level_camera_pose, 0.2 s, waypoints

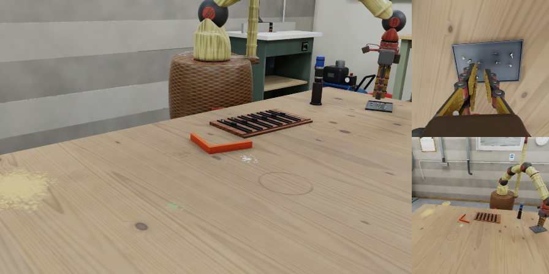R 688 340 1577, -2 100 7, -45 5 -89, 15. Base. Camera 389, 0 32 95, 100 -2 0
R672585644498600507455505411015 B500500500

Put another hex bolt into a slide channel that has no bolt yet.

R671584641498600504488504401015
